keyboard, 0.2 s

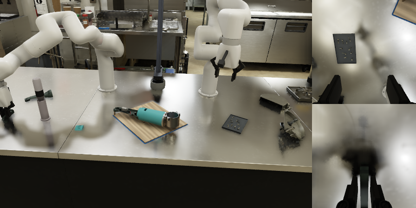R -755 642 1044, 0 100 1, -99 0 11, 20. L 338 413 1052, 0 100 0, -84 0 55, 70. Camera 674, 1 48 88, 100 -3 0

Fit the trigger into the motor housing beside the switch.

R> f2 w1
